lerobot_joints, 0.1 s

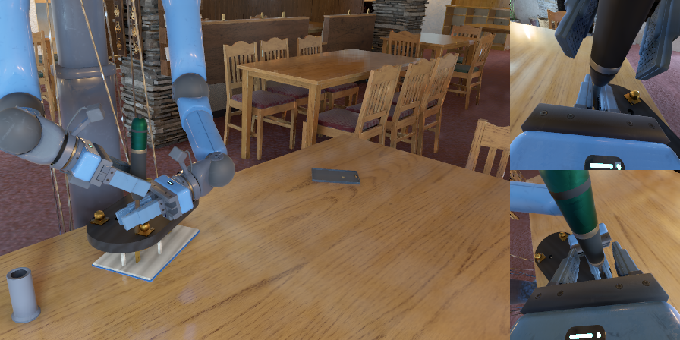R joints 11 11 96 59 -101 102, 518 -107 213, 12 83 -54, 99 -14 1, 62. L joints -18 17 61 81 -65 82, 521 -134 141, 9 -97 -21, -100 -9 0, 14. Torso joints 724. Base. Camera 1291 -403 573, -74 55 -38, 58 81 3
{"right_j1.pos": 10.7, "right_j2.pos": 10.8, "right_j3.pos": 95.9, "right_j4.pos": 59.1, "right_j5.pos": -100.9, "right_j6.pos": 102.2, "right_grip.pos": 65, "left_j1.pos": -17.7, "left_j2.pos": 16.8, "left_j3.pos": 61.1, "left_j4.pos": 81.2, "left_j5.pos": -65.4, "left_j6.pos": 82.0, "left_grip.pos": 15, "t1.pos": 724.4, "forward.pos": 0.0, "left.pos": 0.0, "turn_left.pos": 0.0}

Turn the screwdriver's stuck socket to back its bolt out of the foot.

{"right_j1.pos": 10.6, "right_j2.pos": 10.7, "right_j3.pos": 95.9, "right_j4.pos": 59.1, "right_j5.pos": -100.9, "right_j6.pos": 102.2, "right_grip.pos": 65, "left_j1.pos": -18.4, "left_j2.pos": 13.8, "left_j3.pos": 65.3, "left_j4.pos": 81.4, "left_j5.pos": -60.3, "left_j6.pos": 84.4, "left_grip.pos": 0, "t1.pos": 724.5, "forward.pos": 0.0, "left.pos": 0.0, "turn_left.pos": 0.0}
